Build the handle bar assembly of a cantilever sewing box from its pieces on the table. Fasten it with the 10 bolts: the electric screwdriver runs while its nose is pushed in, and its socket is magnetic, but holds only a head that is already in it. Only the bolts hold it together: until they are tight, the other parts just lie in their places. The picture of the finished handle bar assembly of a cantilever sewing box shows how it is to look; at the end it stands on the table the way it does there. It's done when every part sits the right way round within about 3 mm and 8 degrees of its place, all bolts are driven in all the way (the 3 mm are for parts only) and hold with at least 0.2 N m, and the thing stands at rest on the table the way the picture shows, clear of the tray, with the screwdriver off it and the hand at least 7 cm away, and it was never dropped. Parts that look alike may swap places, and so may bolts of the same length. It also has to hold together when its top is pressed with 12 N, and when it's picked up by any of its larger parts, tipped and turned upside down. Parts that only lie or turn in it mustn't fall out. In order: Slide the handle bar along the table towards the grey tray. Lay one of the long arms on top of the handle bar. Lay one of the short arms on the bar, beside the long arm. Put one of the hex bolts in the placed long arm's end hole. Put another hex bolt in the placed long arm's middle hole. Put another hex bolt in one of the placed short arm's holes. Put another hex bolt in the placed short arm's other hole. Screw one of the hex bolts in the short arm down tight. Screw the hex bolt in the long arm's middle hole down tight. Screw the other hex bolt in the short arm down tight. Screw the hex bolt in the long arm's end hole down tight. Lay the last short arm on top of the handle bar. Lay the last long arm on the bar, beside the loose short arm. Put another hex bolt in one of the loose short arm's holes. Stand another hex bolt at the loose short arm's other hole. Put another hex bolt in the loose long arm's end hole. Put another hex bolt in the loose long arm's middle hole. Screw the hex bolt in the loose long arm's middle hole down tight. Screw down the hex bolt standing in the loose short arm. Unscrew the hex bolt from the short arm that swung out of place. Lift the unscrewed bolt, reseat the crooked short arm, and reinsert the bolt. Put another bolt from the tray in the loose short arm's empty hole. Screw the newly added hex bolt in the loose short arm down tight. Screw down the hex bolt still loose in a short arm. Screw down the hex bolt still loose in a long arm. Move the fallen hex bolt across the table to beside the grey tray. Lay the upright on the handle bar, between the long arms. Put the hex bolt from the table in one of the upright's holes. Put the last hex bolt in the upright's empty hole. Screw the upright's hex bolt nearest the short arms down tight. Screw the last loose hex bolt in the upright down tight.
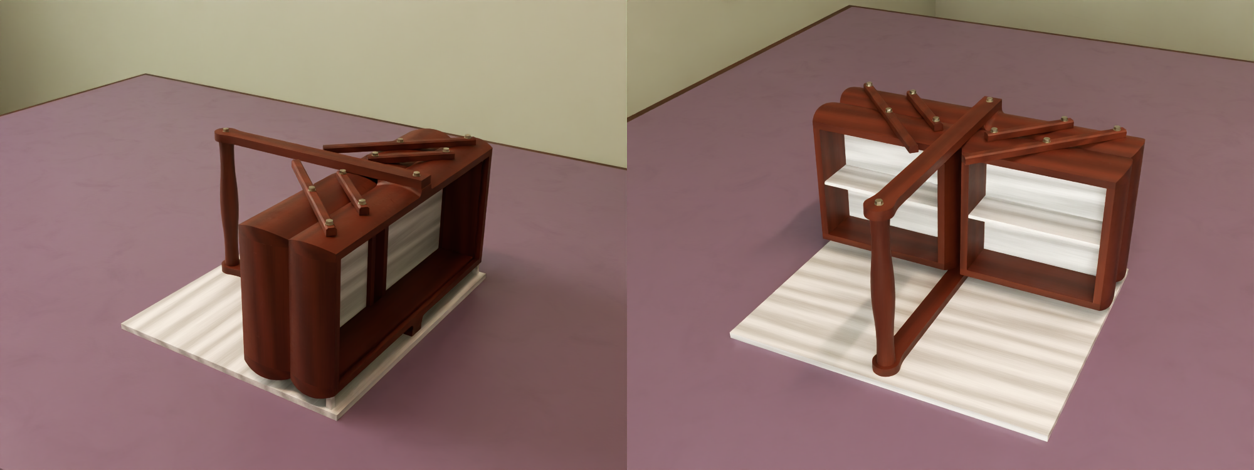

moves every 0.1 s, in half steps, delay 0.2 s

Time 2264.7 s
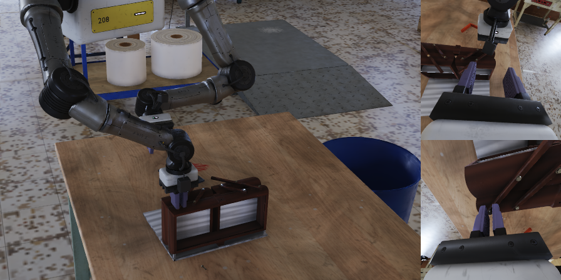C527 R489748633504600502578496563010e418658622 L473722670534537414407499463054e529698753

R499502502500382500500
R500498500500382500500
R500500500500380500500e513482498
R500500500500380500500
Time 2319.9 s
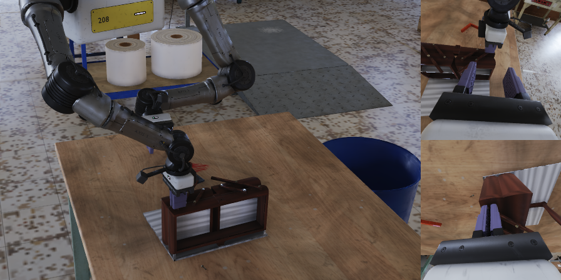C527 R487749635499600504475496597004e419656622 L473723670534537414407499463054e529699753

R502502501500620500500
R502502501500620500500
R502502501498620499500e488520505
R503502500498618499500
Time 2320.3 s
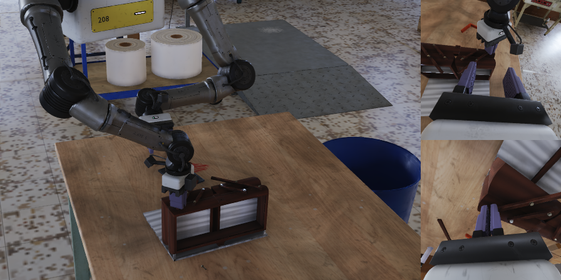C527 R489749634503600503569496573004e417660623 L473723670534537414407499463054e529698753

R501502498501618498500
R500502500501618498500e488522508
R500502500500620500500
R500502500500620500500
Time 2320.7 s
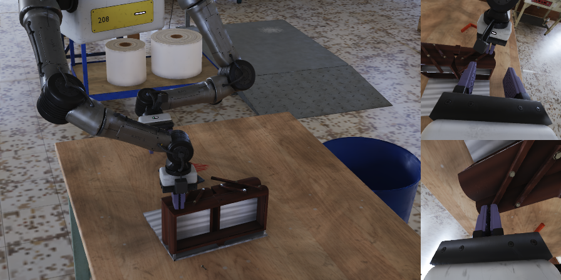C527 R489749632504600499600496492004e414665625 L473722670534537414407499463054e529698753

R500502500498620499500e489522509
R500502500498618499514
R500500500500556500505
R500500500500462500500
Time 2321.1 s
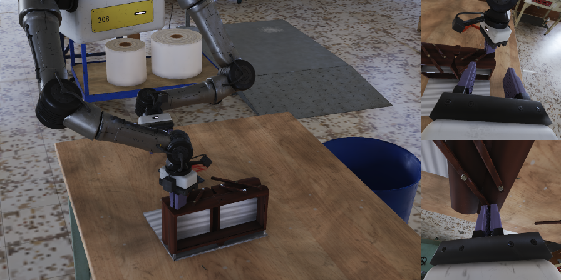C527 R487749631503600496565495424004e412670627 L473723670534537414407499463054e529698753

R500498500500400500500e512476489
R500496500500382500500
R501494498500380500500
R500498500500382500500e513474488
